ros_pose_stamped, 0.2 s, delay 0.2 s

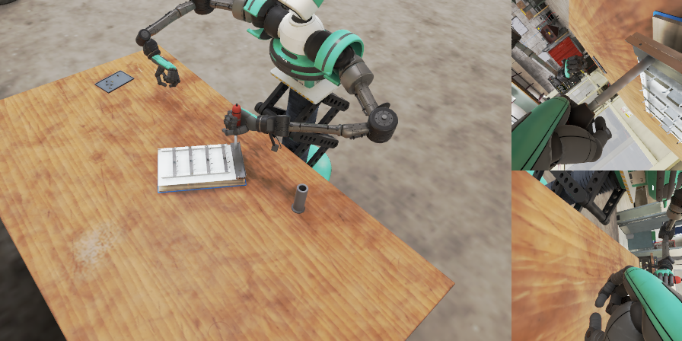R 495 -324 76, 40 39 -83, -70 72 1, 1, tips 18 35 106, 18 59 108, 6 43 74, -10 40 66, -21 39 60. L 535 94 163, 93 -35 -11, 36 92 15, 0, tips 35 -64 103, 20 -38 68, 5 -36 68, -9 -32 63, -22 -31 61. Base. Camera 1182 938 1115, -48 -48 -74, -75 66 6
right_pose: {position: {x: 0.4948, y: -0.3243, z: 0.0761}, orientation: {x: -0.358, y: 0.887, z: 0.112, w: 0.268}}
right_gripper: {position: 0.0011}
right_thumb: {thumb_x: 0.0177, thumb_y: 0.0348, thumb_z: 0.1062}
right_index: {index_x: 0.0184, index_y: 0.0587, index_z: 0.1075}
right_middle: {middle_x: 0.0064, middle_y: 0.0431, middle_z: 0.0738}
right_ring: {ring_x: -0.0096, ring_y: 0.0398, ring_z: 0.0665}
right_little: {little_x: -0.0211, little_y: 0.0387, little_z: 0.0599}
left_pose: {position: {x: 0.5351, y: 0.0943, z: 0.1627}, orientation: {x: 0.190, y: 0.722, z: -0.068, w: 0.662}}
left_gripper: {position: 0.0000}
left_thumb: {thumb_x: 0.0352, thumb_y: -0.0639, thumb_z: 0.1028}
left_index: {index_x: 0.0198, index_y: -0.0378, index_z: 0.0675}
left_middle: {middle_x: 0.0053, middle_y: -0.0362, middle_z: 0.0676}
left_ring: {ring_x: -0.0092, ring_y: -0.0323, ring_z: 0.0631}
left_little: {little_x: -0.0219, little_y: -0.0309, little_z: 0.0609}
base: {forward: 0.0000, left: 0.0000, turn_left: 0.000}

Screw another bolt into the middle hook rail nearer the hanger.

right_pose: {position: {x: 0.4952, y: -0.3240, z: 0.0760}, orientation: {x: -0.359, y: 0.887, z: 0.113, w: 0.269}}
right_gripper: {position: 0.0013}
right_thumb: {thumb_x: 0.0178, thumb_y: 0.0353, thumb_z: 0.1063}
right_index: {index_x: 0.0183, index_y: 0.0587, index_z: 0.1075}
right_middle: {middle_x: 0.0063, middle_y: 0.0431, middle_z: 0.0739}
right_little: {little_x: -0.0210, little_y: 0.0387, little_z: 0.0598}
left_pose: {position: {x: 0.5347, y: 0.0944, z: 0.1772}, orientation: {x: 0.192, y: 0.719, z: -0.067, w: 0.664}}
left_thumb: {thumb_x: 0.0347, thumb_y: -0.0653, thumb_z: 0.1021}
left_index: {index_x: 0.0204, index_y: -0.0463, index_z: 0.0565}
left_middle: {middle_x: 0.0055, middle_y: -0.0462, middle_z: 0.0595}
left_ring: {ring_x: -0.0104, ring_y: -0.0415, ring_z: 0.0544}
left_little: {little_x: -0.0212, little_y: -0.0394, little_z: 0.0488}
base: {forward: 0.0001, left: 0.0001, turn_left: 0.000}
